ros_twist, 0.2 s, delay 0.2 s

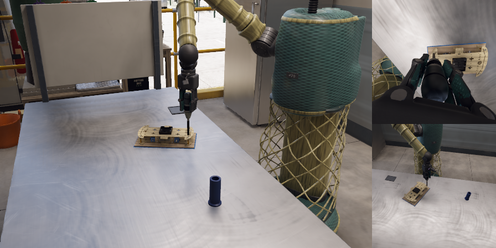R 660 -269 199, 1 -1 -100, 26 -97 1, 35. Base. Camera 1798 690 750, -70 -60 -39, -65 76 -1

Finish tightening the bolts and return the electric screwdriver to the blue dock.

twist: {linear: {x: 0.004, y: -0.005, z: 0.015}, angular: {x: 0.00, y: 0.00, z: 0.00}}
gripper: {position: 0.025}
cmd_vel: {linear: {x: 0.000, y: 0.000}, angular: {z: 0.00}}
